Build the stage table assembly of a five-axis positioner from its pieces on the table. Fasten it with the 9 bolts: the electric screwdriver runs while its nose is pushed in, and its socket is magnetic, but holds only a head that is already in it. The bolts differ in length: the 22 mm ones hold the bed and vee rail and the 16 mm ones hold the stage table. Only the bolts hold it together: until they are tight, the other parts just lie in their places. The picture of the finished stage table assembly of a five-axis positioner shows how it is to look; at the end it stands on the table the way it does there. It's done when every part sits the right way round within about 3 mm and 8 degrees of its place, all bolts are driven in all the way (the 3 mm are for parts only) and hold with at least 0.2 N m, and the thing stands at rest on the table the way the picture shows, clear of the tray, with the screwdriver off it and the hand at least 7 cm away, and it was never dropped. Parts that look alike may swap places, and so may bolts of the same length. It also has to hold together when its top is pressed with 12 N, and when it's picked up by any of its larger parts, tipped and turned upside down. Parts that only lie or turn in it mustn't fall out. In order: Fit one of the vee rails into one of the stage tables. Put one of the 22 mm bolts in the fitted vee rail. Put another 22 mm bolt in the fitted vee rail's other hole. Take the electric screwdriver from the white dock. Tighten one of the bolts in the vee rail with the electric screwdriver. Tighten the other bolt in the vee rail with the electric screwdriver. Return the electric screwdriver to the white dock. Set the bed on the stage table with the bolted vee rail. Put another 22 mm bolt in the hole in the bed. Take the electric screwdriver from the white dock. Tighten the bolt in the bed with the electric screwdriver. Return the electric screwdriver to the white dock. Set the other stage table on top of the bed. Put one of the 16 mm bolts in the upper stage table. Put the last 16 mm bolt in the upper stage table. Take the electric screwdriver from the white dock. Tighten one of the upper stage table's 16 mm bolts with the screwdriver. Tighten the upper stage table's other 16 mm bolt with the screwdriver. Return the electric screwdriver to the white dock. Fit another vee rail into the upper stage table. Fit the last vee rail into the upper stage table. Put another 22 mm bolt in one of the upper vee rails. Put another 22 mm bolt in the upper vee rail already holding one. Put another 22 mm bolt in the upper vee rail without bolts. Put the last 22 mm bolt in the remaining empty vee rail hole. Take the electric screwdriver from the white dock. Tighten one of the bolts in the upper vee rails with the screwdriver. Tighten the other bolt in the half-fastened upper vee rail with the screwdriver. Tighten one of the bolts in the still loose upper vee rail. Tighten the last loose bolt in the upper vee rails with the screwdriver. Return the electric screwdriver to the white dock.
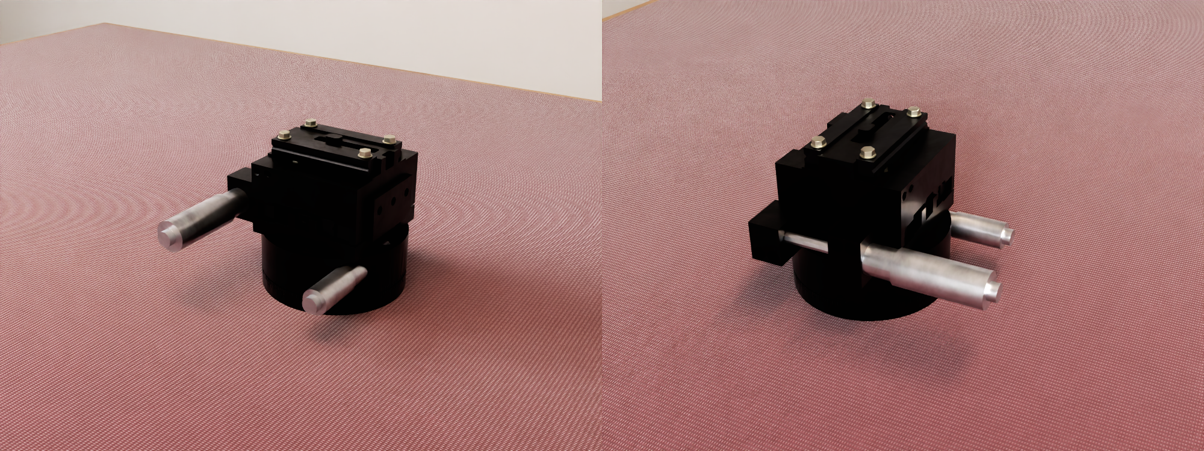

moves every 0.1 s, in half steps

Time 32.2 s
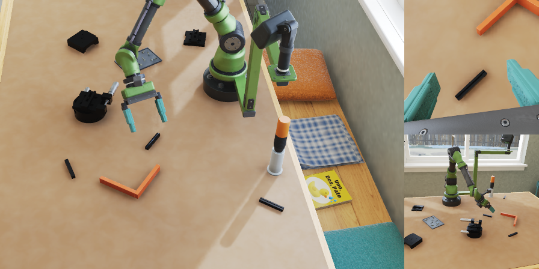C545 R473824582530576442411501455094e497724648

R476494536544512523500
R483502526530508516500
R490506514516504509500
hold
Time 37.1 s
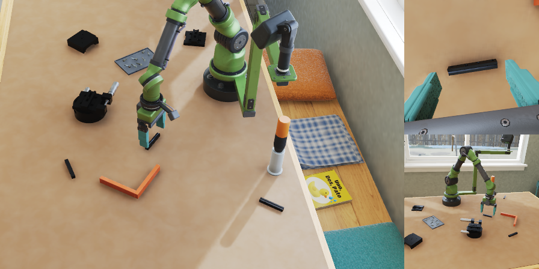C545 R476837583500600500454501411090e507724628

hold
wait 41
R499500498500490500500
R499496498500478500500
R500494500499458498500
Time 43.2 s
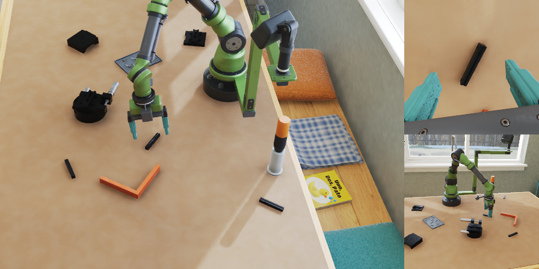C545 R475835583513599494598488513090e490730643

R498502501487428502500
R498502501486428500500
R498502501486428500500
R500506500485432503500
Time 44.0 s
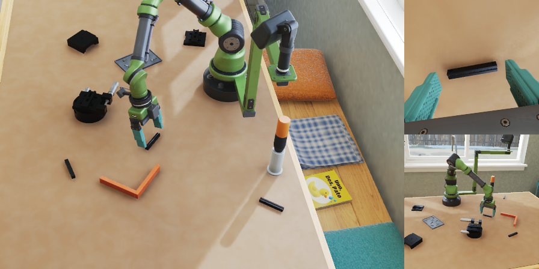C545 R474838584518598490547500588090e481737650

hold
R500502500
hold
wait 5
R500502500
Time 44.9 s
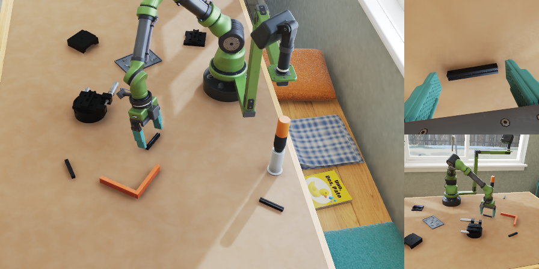C545 R474839584518598490547500588090e480737650

R498506501
R498512501
R500516500
R502516499
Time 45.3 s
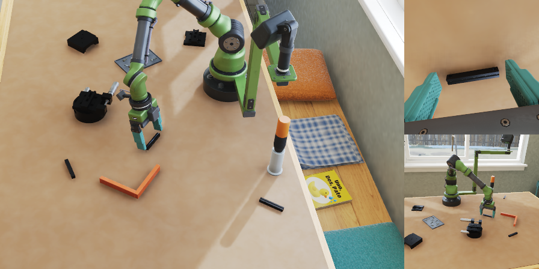C545 R474841584518598490547500588090e479738650

R502512499
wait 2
R500500500500500500460
R500500500500500500460
R500500500500500500460
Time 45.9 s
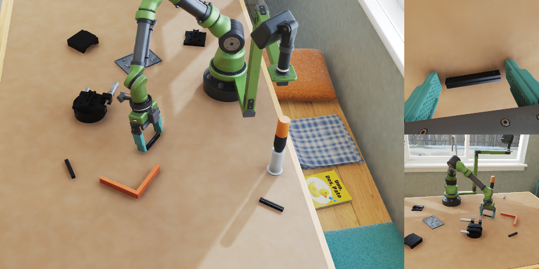C545 R474843584518598490547500588090e479739649

hold
hold
R500500500500500500460
R500500500500500500490
R500500500500500500490
R500500500500500500490
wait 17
R500496500
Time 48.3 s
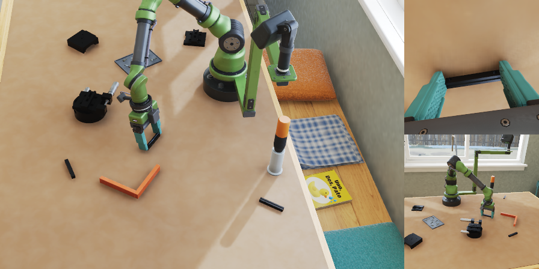C545 R474843584518598490547500588074e479739649

R500490500
R493480500503500505500
R481472501508500512500
R461470502515502526500
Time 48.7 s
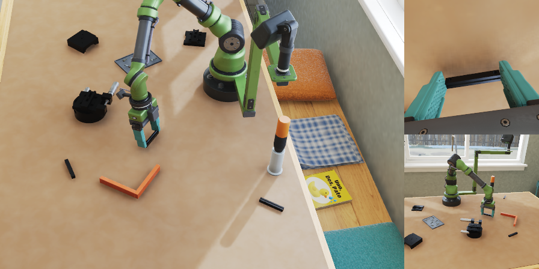C545 R473839584514599493546500589074e481736648

R440474504525504541500
R426478504532504551500
R417482502533504557500
R413486503535504559500
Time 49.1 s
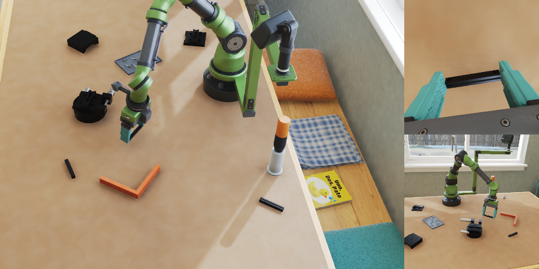C545 R458834585480597514550498587074e490731635

R412490501535506559500
R413496503535506559500
R415500502536504560500e505552415
R420508503533502557500
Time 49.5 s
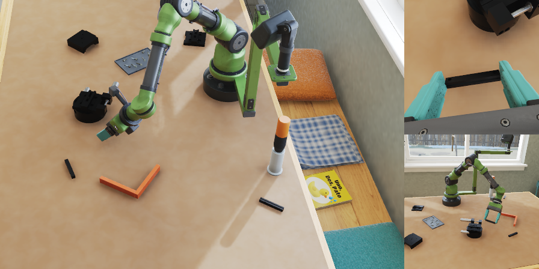C545 R441833585448577536554497584074e493739617

R429514502529502550500
R448520501521502539500
R469524501514502524500
R487524502508500512500
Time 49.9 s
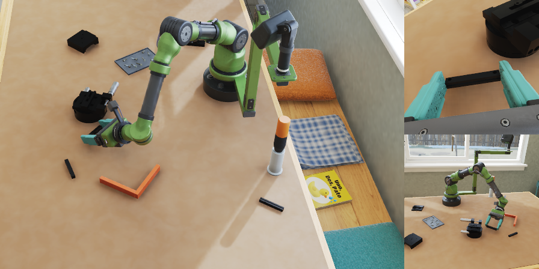C545 R427837586427547550556500583074e493752604

R497520502
R498516501
R498510501
hold
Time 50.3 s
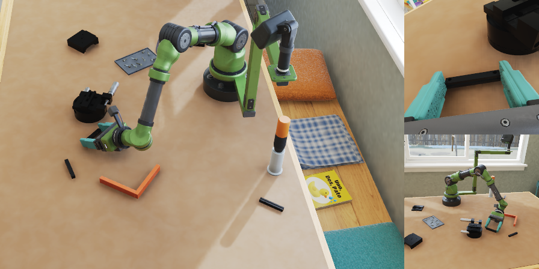C545 R427840586426545550556499583074e493755602

R500502500
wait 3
R500500500500500500516
hold
hold
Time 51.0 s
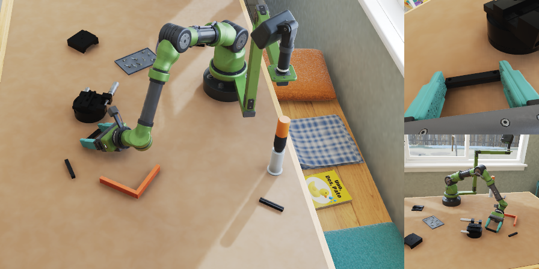C545 R427840586426545550556499583079e492755602

hold
hold
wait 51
R500496500
R500490500
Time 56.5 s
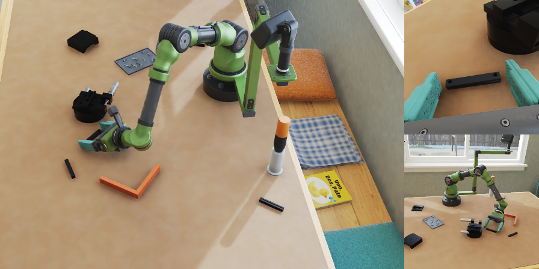C545 R427840586426545550556499583090e492755602

R502484499493500490500
R502480499486500478500
R503482498477502465500
R505490497468502452500
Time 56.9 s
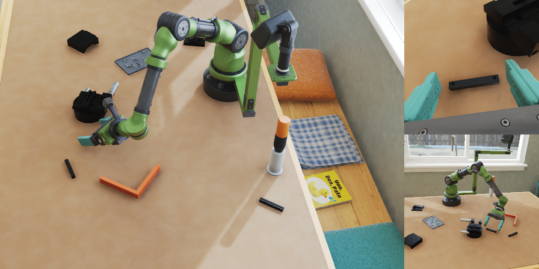C545 R427837586434560545556499583090e490748610

R505496497463500445500
R507498496462500443500
R507500496461500442500e452496590
R507502496459500443500
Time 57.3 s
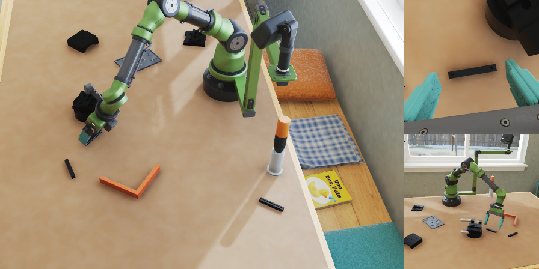C545 R429836585467591524556499583090e482743628

R505508497463500448500
R504514495470500455500
R503516498480500470500
R503514501490500485500
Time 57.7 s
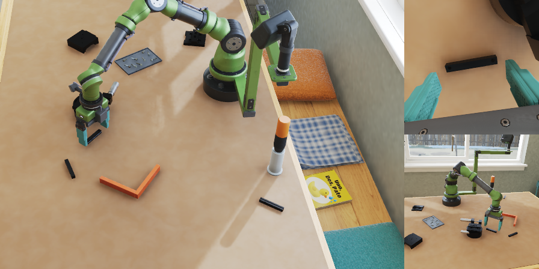C545 R430838584498600502556500583090e473749640

R500510500
hold
R500502500
hold
hold
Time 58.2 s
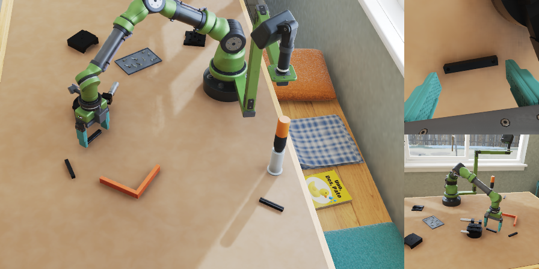C545 R430840584500600500556500583090e472750640

hold
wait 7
R500504500
R500508500
R500514500
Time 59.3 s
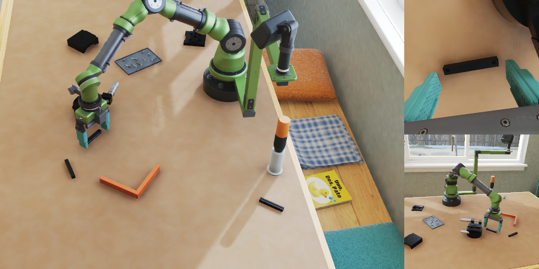C545 R430841584500600500556500583090e472750640

R502516499
R502514499
R500508500
R498504501
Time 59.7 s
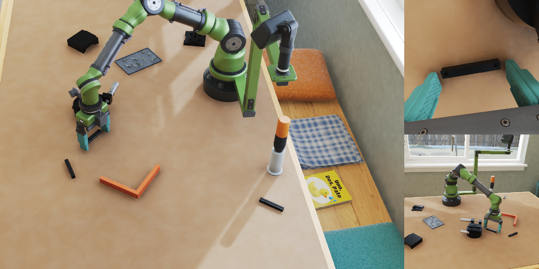C545 R430843584500600500556500583090e472751640

hold
R500500500498500501460
R500500500498500501460
R500500500500500500460
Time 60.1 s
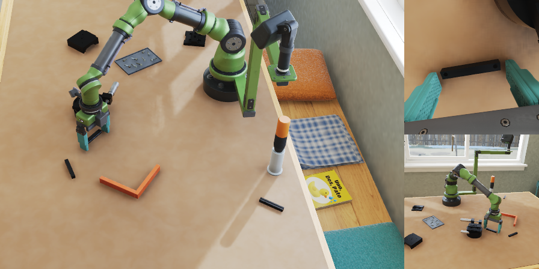C545 R430843584500600500556501583090e472751640

hold
hold
R500500500500500500460
R500500500500500500490
R500500500500500500490
R500500500500500500490
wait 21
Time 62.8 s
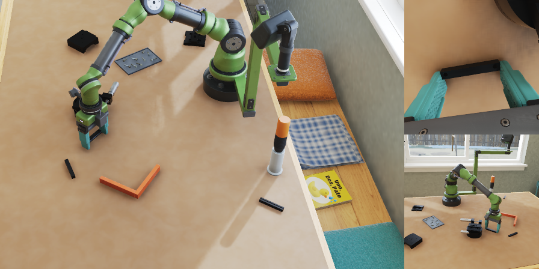C545 R430843584500600500556500583074e471751640

R500494500
R498486501500502500500
R498468504500514500500
R494450509500530500500
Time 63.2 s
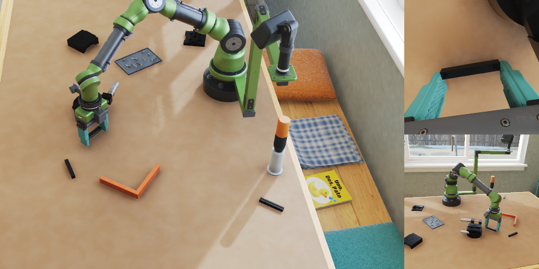C545 R430839584500600500562500579074e472750641

R491446516500548500500
R487454523500564500500
R483466526500572500500
R483474526500572500500
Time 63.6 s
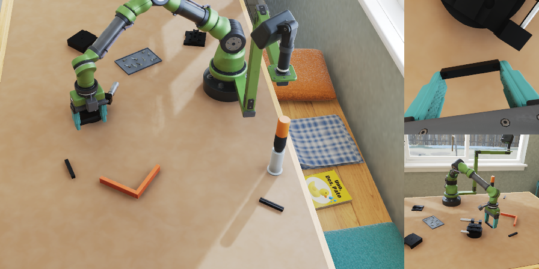C545 R426830589500600500591500541074e476744642

R485478527500572500500e505488511
R486480529500574500500
R484482530500574500500
R484486530500572500500
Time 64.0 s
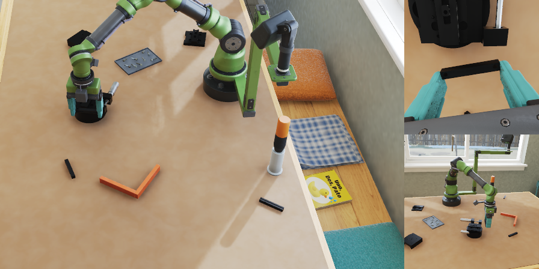C545 R423825596500600500599500487074e478741644

R484488530500572500500
R482490531500574500500
R482492531500574500500
R483492533500572500500
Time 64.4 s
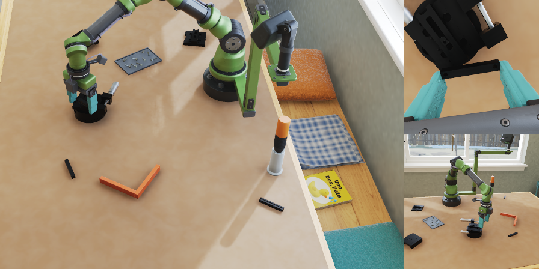C545 R420824601500600501582500442074e479739645

R485492532500572500500
R486494533500574500500
R486496536500574500500
R486498536500572500500
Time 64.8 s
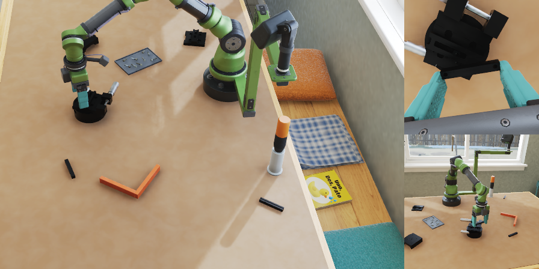C545 R416822610500600501533500406074e480738645

R488500537500572500500
R490504536500572500500e501496512
R493510529500560500500
R496518522500544500500
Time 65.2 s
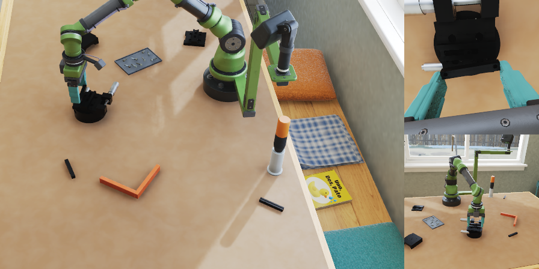C545 R415823616500600500489500401074e480738647

R499518513500524500500
R499516506500510500500
hold
hold
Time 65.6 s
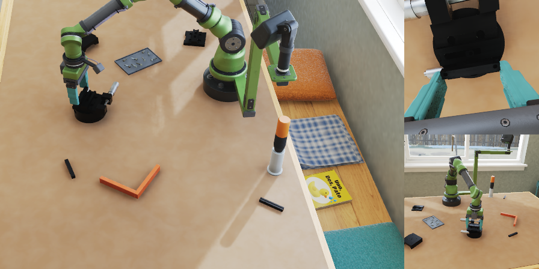C545 R414827618500600500477501403074e480738647

R502500499
hold
hold
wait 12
R500502500
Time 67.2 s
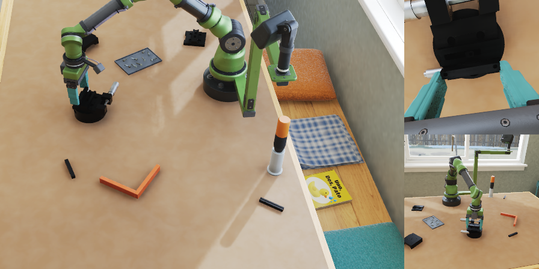C545 R415827618500600500478501403074e480738647

hold
R500506500
R500508500
R500508500
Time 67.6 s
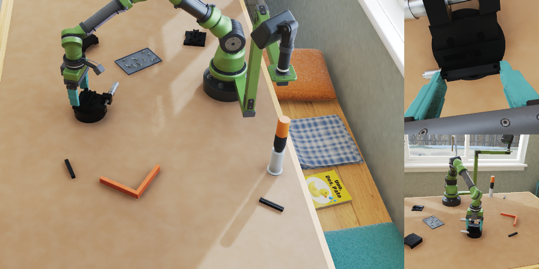C545 R415828618500600500478501402074e479739647

R502506499
R503504498
hold
R502502499
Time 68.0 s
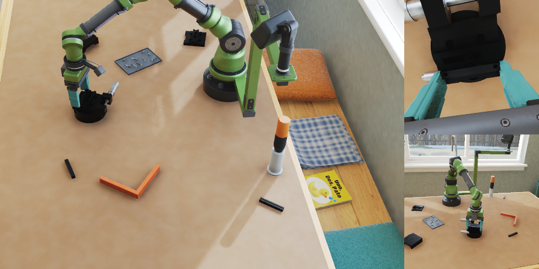C545 R415829617500600500478501403074e479739647

R500506500
R501508502
R501506502
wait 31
R500504500500500500514
R500504500500500500510
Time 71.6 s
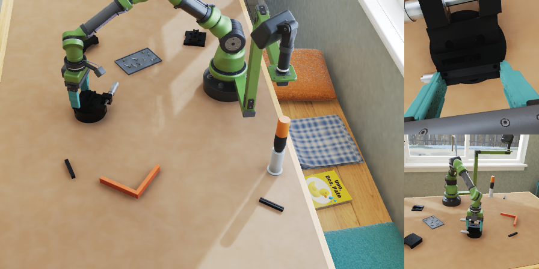C545 R415830617500600500478500403074e479739647

hold
hold
hold
hold
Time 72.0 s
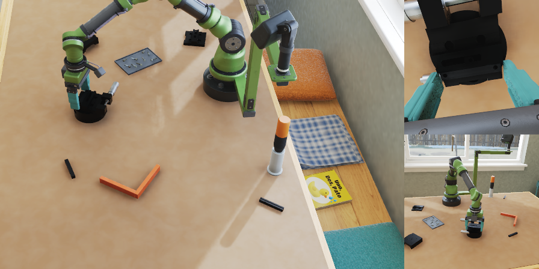C545 R415830617500600500478500403084e479739647

R500496500
R500490500
R501480502
R503468508502500499500
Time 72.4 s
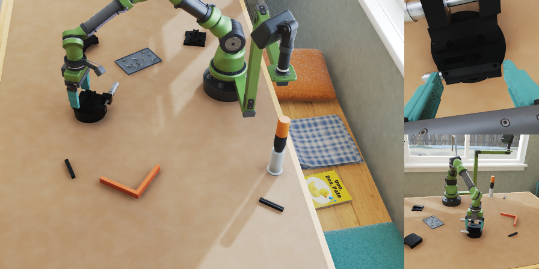C545 R415828618500600500478500403084e480738647

R506460520502502496500
R513456542503506493500
R521458560502510489505
R531464578501512487500
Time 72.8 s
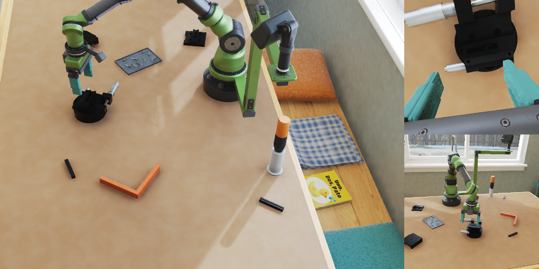C545 R418819626505600502474503404084e483734650

R536472589502512484504
R536478594501512483500
R540484591498514482500
R544488591496516483500
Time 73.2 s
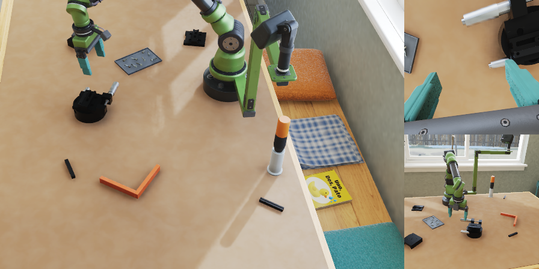C545 R425814643515599501466506406089e488730658

R544492591496516483504
R545496593494516484500
R547500591493516486506
R547502589491516487500
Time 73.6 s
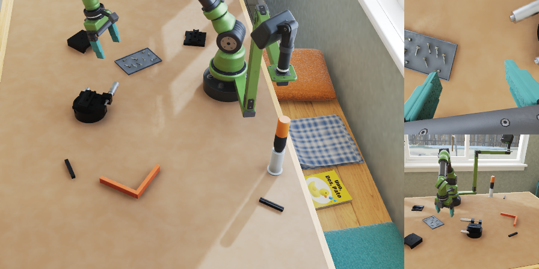C545 R436813665527596493454506411088e492727666

R550504585489518488500
R551508584488518489500
R548514576486516490500
R538522561490514492500
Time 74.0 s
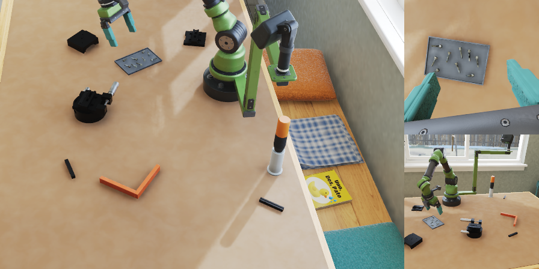C545 R447815683533592480444502417094e495727674

R527524544494510494500e502510532
R517520525496506498500
R507512510
hold
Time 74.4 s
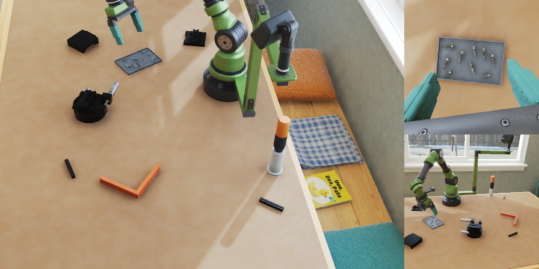C545 R451819689534591475439500420094e495729679

hold
hold
hold
R500500500
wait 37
R501498502503502501500
R504496502506506501489
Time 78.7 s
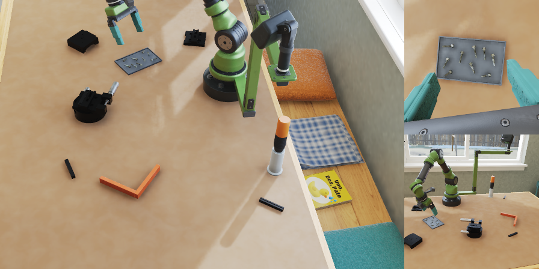C545 R451819689533591475439501421094e495729679

R511496502511510502500
R517498503517514503472
R518500505519518507500
R518504505520520508460
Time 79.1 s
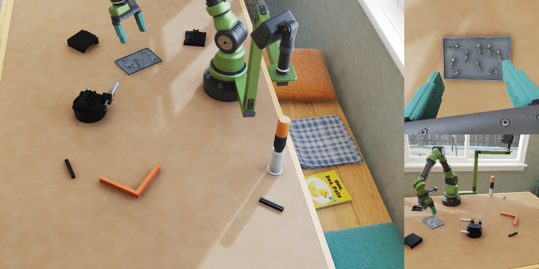C545 R454818690528594482431507428074e500725675

R517508503517520508474
R517510503516520509471
R518512505517522511500
R518516505515522512482
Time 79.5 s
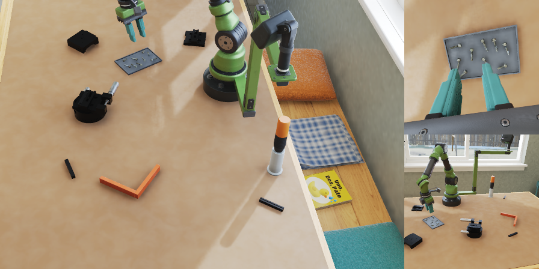C545 R458820691520598491420511441031e506720671

R519518507515522512500
R519522507513524513497
R523536506514530517500
R526554507516536520500
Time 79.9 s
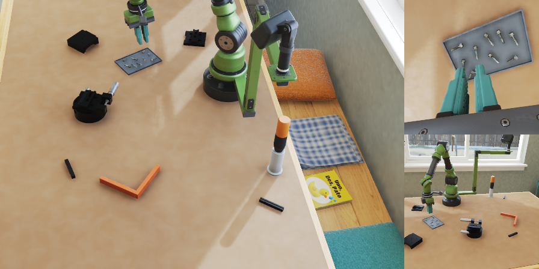C545 R462826692509600499409507458014e511718668

R521560503512530518500
R513558501506518513500
R506542501504510507500
R502524503
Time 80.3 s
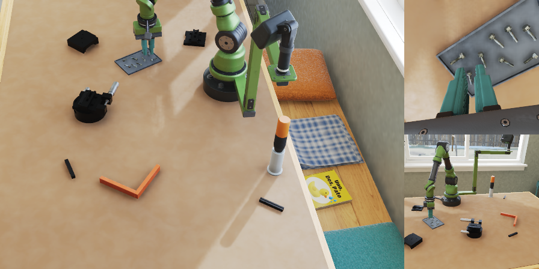C545 R465838693499600505403500474014e508719668

R501510502500500500500
hold
hold
R500500500
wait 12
R501502502
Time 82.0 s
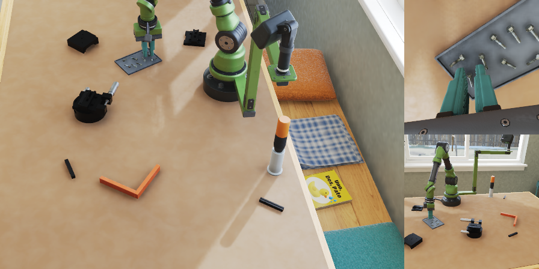C545 R466839693499600505403500474014e507719669

R504504502
R507510503
R505514504
R501514502
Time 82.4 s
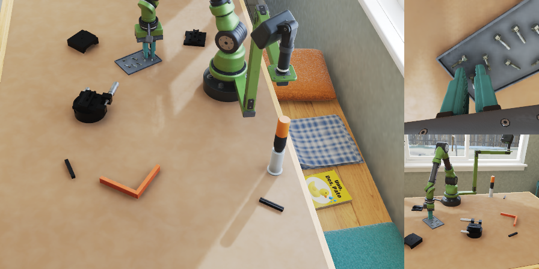C545 R466841694499600505403500474014e506720670

R500512500
R500508500
R500504500
hold
R500502500500500500486
hold
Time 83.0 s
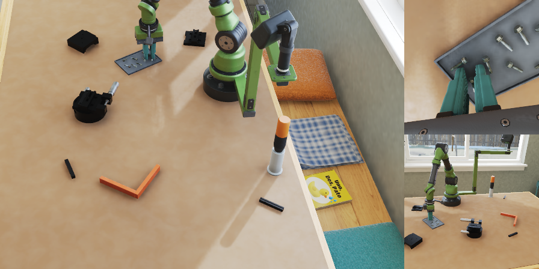C545 R467843694499600505403500474014e505721670

hold
hold
R502502499
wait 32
R502498499
